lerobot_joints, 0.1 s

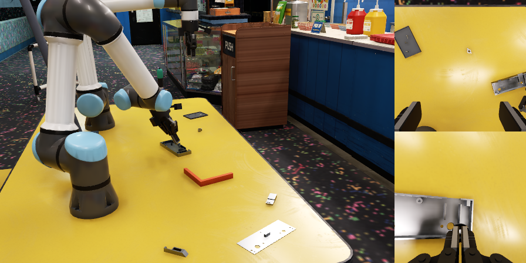R joints 44 13 129 155 112 16, 376 -54 74, 41 -12 -90, 37 -88 29, 2. L joints 7 -3 89 87 90 7, 512 229 369, 0 0 -100, 0 -100 0, 85. Camera 168 -1567 618, 19 93 -32, 98 -21 -3
{"right_j1.pos": 44.0, "right_j2.pos": 12.7, "right_j3.pos": 129.3, "right_j4.pos": 154.7, "right_j5.pos": 112.0, "right_j6.pos": 15.8, "right_grip.pos": 3, "left_j1.pos": 7.2, "left_j2.pos": -2.5, "left_j3.pos": 89.4, "left_j4.pos": 86.9, "left_j5.pos": 90.0, "left_j6.pos": 7.2, "left_grip.pos": 100}

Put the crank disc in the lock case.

{"right_j1.pos": 44.5, "right_j2.pos": 14.4, "right_j3.pos": 129.7, "right_j4.pos": 156.8, "right_j5.pos": 111.8, "right_j6.pos": 16.3, "right_grip.pos": 0, "left_j1.pos": 7.1, "left_j2.pos": -2.5, "left_j3.pos": 89.5, "left_j4.pos": 86.9, "left_j5.pos": 90.0, "left_j6.pos": 7.1, "left_grip.pos": 100}
